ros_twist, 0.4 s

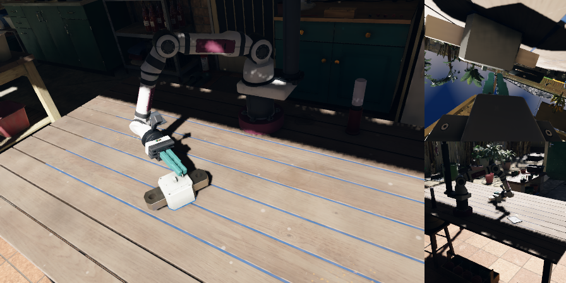R 423 -46 85, 33 92 -20, -94 30 -19, 6. Camera 872 454 650, -63 -51 -59, -54 83 -14

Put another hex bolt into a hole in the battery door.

twist: {linear: {x: 0.003, y: -0.007, z: -0.008}, angular: {x: 0.03, y: 0.14, z: 0.00}}
gripper: {position: 0.003}
